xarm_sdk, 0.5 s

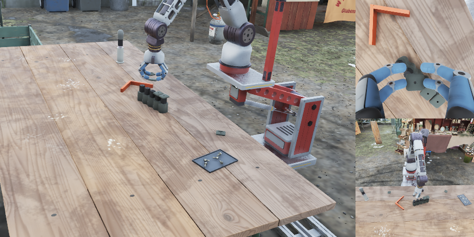R 798 57 879, -7 -16 -98, -86 51 -2, 25, tips 18 -23 130, 18 18 128, -18 25 131, -18 -25 130. Base. Camera 1541 1689 1544, -43 -79 -44, -89 45 7
arm.set_servo_cartesian([798.1, 57.4, 878.8, -178.7, -10.2, -120.6])
arm.set_gripper_position(169)
arm.move_thumb(18.4, -22.6, 129.5)
arm.move_index(18.4, 18.4, 128.5)
arm.move_middle(-18.4, 24.7, 130.6)
arm.move_ring(-18.4, -24.5, 130.5)
base.move(0.0, 0.0, 0.0)

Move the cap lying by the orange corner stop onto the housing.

arm.set_servo_cartesian([811.7, 92.1, 876.6, -180.3, -16.6, -88.7])
arm.set_gripper_position(166)
arm.move_thumb(18.4, -22.1, 129.5)
arm.move_index(18.4, 18.1, 128.7)
arm.move_middle(-18.4, 19.3, 128.8)
arm.move_ring(-18.4, -19.3, 128.8)
base.move(0.0, -0.2, 0.0)
